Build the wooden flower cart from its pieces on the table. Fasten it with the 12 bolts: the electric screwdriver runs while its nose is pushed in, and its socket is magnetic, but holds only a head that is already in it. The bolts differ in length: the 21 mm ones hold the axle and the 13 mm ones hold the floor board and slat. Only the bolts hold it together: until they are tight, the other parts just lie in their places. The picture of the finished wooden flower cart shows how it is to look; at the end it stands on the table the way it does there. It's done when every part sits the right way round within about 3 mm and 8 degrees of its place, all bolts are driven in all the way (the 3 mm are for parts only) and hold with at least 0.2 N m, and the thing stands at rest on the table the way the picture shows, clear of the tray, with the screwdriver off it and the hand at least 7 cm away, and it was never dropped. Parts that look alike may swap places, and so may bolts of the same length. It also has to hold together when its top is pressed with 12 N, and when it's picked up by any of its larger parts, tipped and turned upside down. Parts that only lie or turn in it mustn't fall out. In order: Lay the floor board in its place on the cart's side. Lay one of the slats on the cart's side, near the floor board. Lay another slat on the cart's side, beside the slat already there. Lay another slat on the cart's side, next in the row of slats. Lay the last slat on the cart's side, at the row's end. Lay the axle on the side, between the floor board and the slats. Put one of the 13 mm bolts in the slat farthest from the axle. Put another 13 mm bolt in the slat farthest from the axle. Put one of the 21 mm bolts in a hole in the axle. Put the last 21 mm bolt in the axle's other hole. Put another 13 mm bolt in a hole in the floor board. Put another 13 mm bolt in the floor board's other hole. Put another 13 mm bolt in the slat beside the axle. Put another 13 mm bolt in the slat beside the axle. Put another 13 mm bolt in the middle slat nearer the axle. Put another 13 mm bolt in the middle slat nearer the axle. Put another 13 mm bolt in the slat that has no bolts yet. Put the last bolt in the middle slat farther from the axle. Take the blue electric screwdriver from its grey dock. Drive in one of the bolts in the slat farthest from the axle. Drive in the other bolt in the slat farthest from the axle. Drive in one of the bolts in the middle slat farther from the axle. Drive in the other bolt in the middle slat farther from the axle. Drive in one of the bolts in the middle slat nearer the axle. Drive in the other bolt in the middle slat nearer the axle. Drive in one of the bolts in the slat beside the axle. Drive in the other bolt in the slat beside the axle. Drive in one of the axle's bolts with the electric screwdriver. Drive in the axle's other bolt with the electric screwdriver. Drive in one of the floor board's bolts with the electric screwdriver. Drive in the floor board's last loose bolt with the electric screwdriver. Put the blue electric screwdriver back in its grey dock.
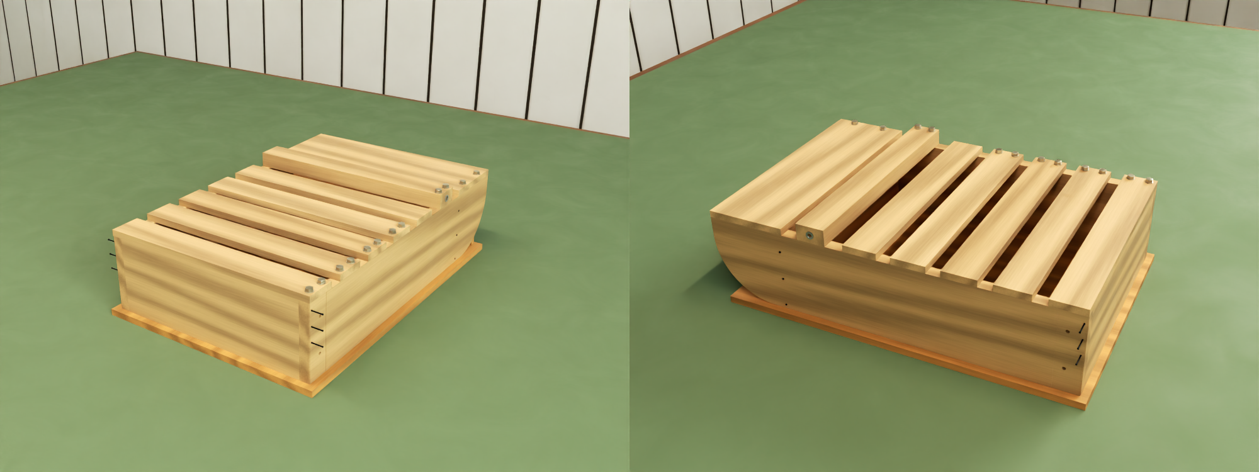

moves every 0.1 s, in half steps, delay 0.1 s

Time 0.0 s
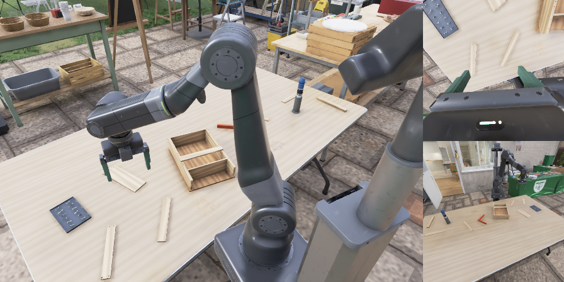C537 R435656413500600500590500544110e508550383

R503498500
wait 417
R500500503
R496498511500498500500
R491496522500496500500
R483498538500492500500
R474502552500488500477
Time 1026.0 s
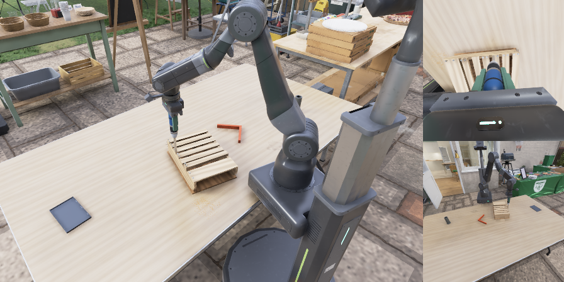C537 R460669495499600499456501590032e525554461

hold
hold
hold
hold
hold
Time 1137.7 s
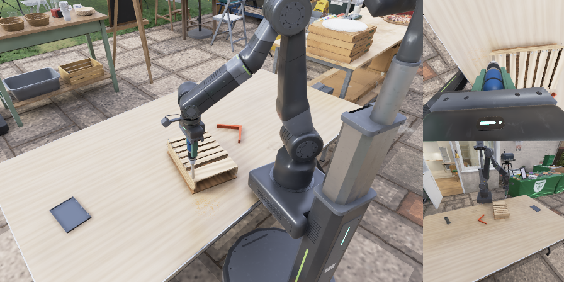C537 R481668452499600499456501590032e546544444

R501508502
hold
hold
hold
hold
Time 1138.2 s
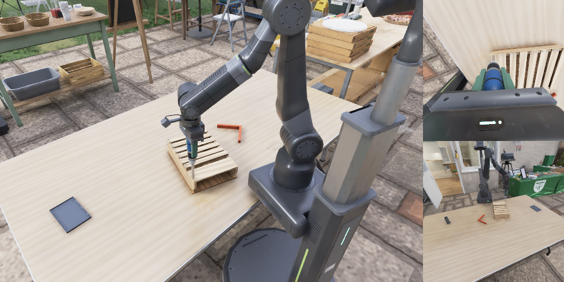C537 R481669452499600499456501590032e546544444

hold
hold
R501508502
hold
R501506502
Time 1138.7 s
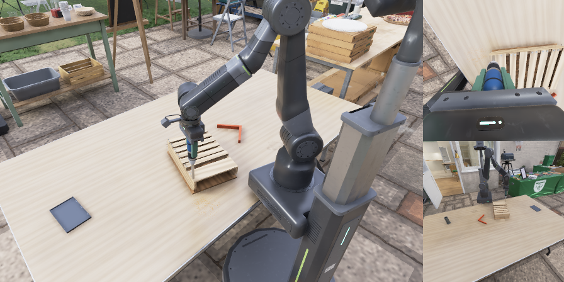C537 R481669452499600499456501590032e546544444

hold
hold
hold
R501508502
hold
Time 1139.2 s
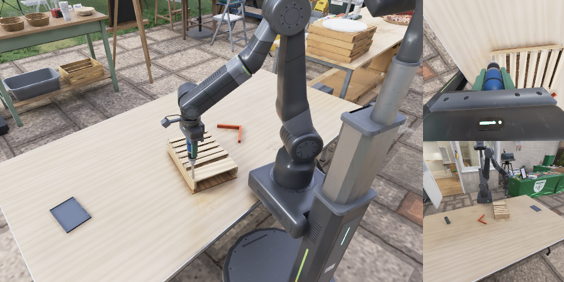C537 R481669452499600499456501590032e546544444

hold
hold
hold
hold
hold
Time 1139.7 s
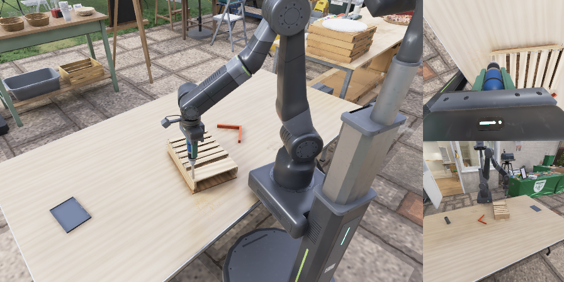C537 R481669452499600499456501590032e546544444

hold
R501508502
hold
R501506502
hold
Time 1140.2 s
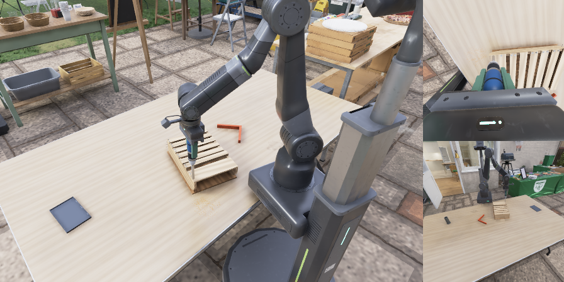C537 R481669452499600499455501589032e545544444

hold
hold
hold
R501508502
hold
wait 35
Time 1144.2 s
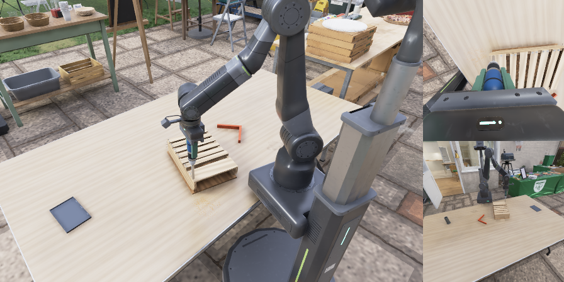C537 R481669452499600499456501590032e545544444

hold
hold
hold
hold
hold
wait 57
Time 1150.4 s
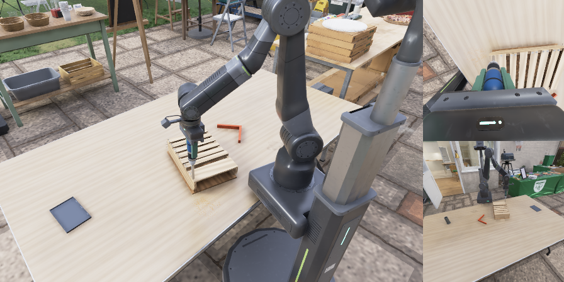C537 R481669452499600499456501590032e545544444

hold
hold
hold
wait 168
R503502500
R503496500
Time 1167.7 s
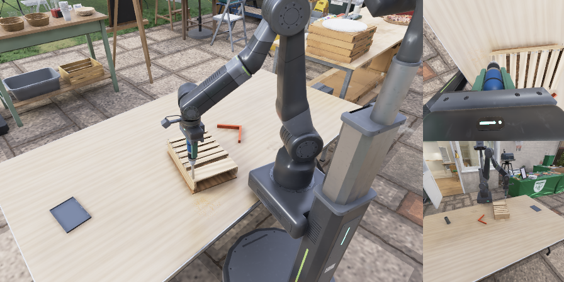C537 R481669452499600499456500590032e545544444

R503490500
R503488500
R503486500
hold
hold
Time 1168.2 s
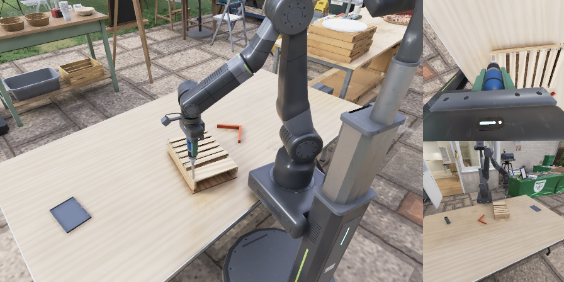C537 R482667452499600499456500590032e548544444

R501498502
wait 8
R501492502
R501486502
R504480505
R511472512500502500500
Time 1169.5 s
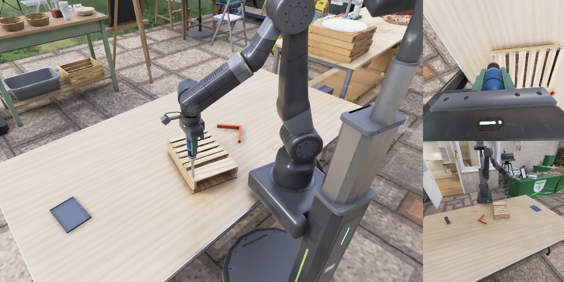C537 R481666452499600499456500590032e549543444

R522464523500506500500
R535458536500508500500
R550460550500510500500
R560466560500512500500
R566472568500512500500
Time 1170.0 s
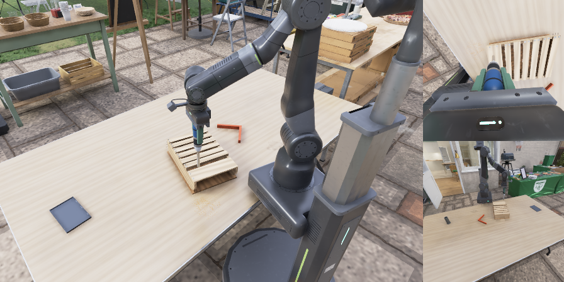C537 R488657460499600499461501592032e561541447

R570474575502514499500
R570478580502514499500
R570482580502514499500
R571484577500516500500
R571484574502516499500
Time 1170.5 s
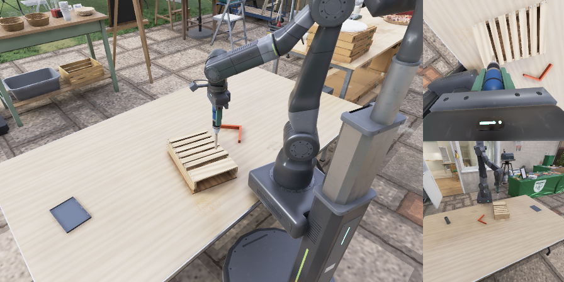C537 R508650482499600499474501597032e577540447

R572484576502514499500
R574484577502514499500
R574488577502514499500
R574492577502514499500
R574492577502516499500
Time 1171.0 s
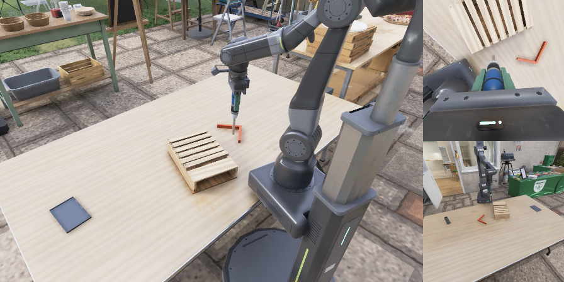C537 R525647500498600499486501599032e581540444

R572490576502516499500
R572492579502514499500
R572496579500514497500
R572496579500514497500
R572494579502514499500
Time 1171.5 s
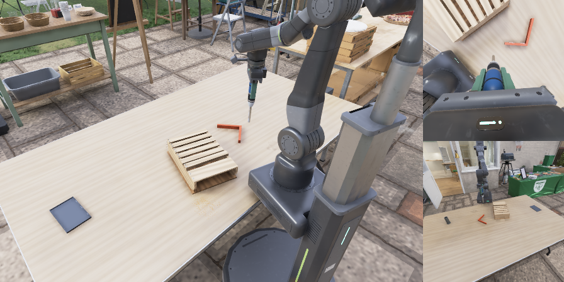C537 R544645521498600499500501600032e576540448

R570494580502514499500
R570494580502516499500
R572496579502516499500
R572498579500514500500
R570502580499514498500
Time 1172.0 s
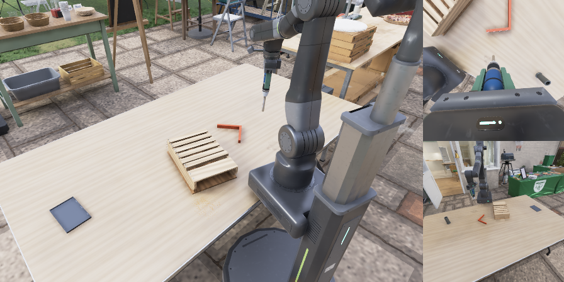C537 R564644544498600500515500599032e571541465

R572504581500514497500
R575504579502514499500
R575504576502516499500
R572504576502516499500
R568506577502514499500
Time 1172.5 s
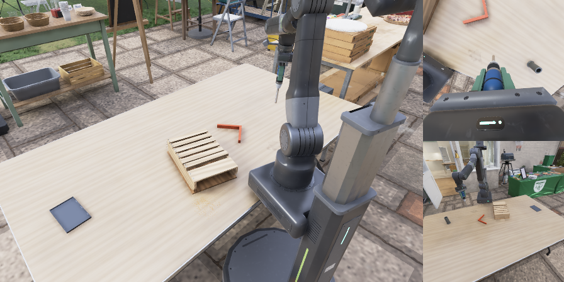C537 R584646565499600500529501596032e574547485

R568508574500514500500
R571510571500514500500
R571514571502514499500
R570514573502516499500
R571512571502516499500
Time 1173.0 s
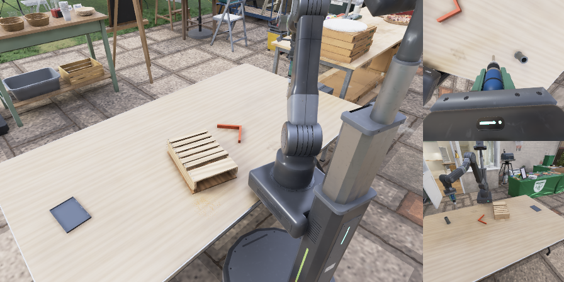C537 R600649584498600500540501592032e579554501

R574510572502514499500
R569512571502514499500
R561518567500514500500
R551526554500512500500
R540530540502510499500
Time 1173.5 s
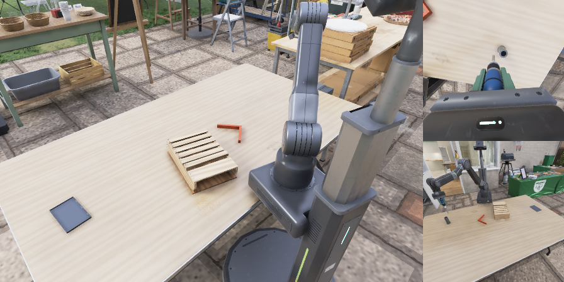C537 R619653603499600500552501585032e588569520

R525526526
R514520515
R504514505
R499508498
hold
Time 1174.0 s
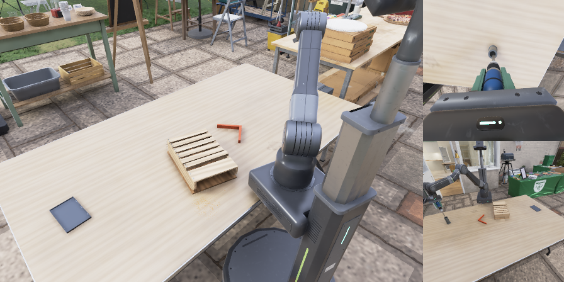C537 R625661611499600500556500583032e592577527

hold
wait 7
R499498498
R498502497
R498508497
R495516496
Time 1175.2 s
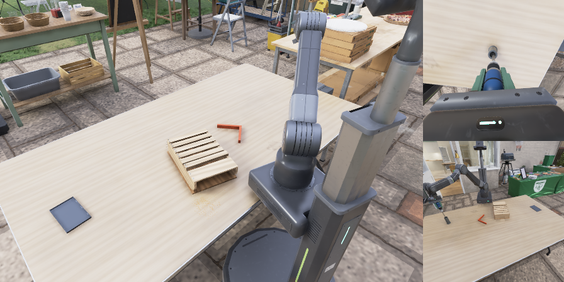C537 R625661611499600500556500583032e592577528

R494526495
R495536496
R496544498
R499550498
R500550497
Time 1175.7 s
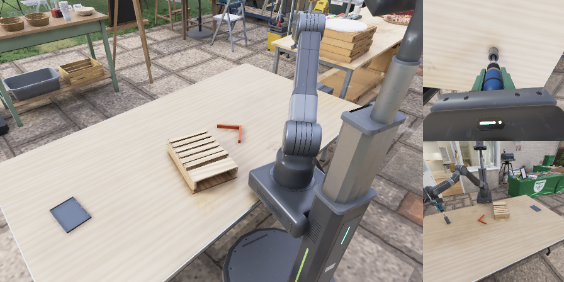C537 R624670611499600500556500583032e592580529

R502550496
R502546496
R500534497
R499518498
R499506498
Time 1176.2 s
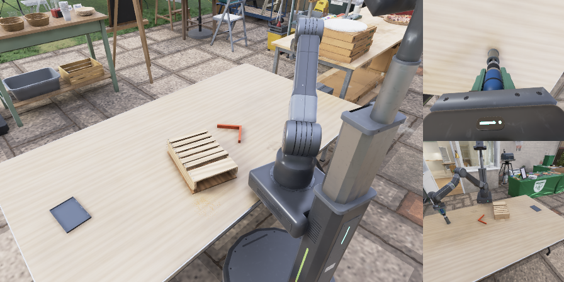C537 R625684611499600500556500583032e593584533

hold
hold
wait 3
R499500496
R499506496
R498508497
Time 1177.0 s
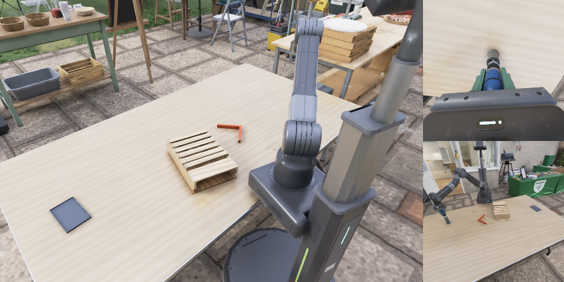C537 R624686611499600500556500583032e593585534

R499506498
R500506497
R500496497
hold
R500492497
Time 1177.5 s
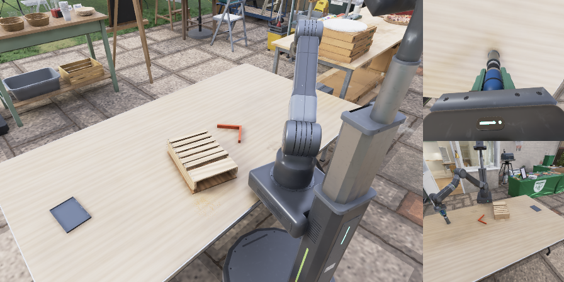C537 R624687611499600500556501583032e593586534

hold
hold
hold
hold
R500498497500500500532
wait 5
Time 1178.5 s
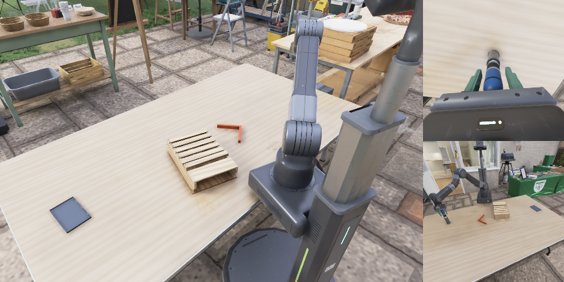C537 R624687611499600500556501583064e593586534

hold
R499488496
R499478496
R499458496
R500440497
R502420496
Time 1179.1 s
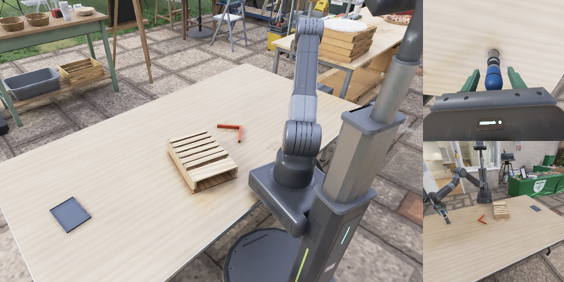C537 R624682610499600500556501583064e593584532

R502410496
R500412497
R497424500
R496446501
R496464498
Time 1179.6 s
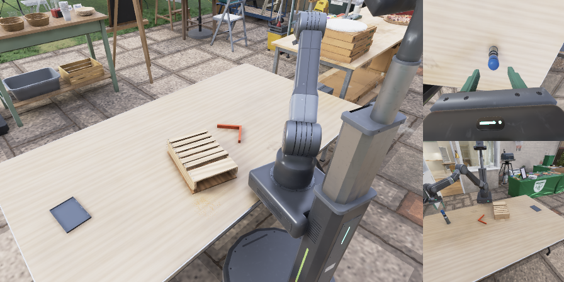C537 R625661610499600500556501583064e592577527

R498482497
hold
hold
hold
hold
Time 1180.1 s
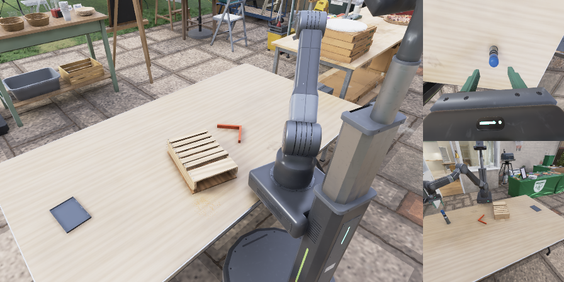C537 R624657611499600500556501583064e592576526

hold
hold
hold
hold
hold
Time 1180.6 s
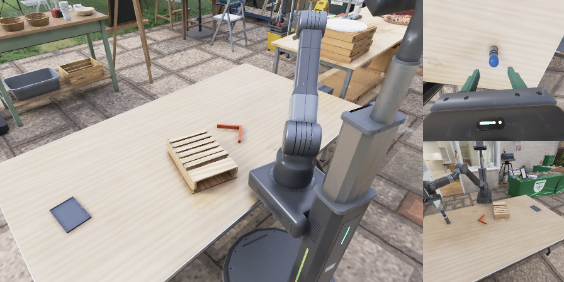C537 R624657610499600500556501583064e592576526

done
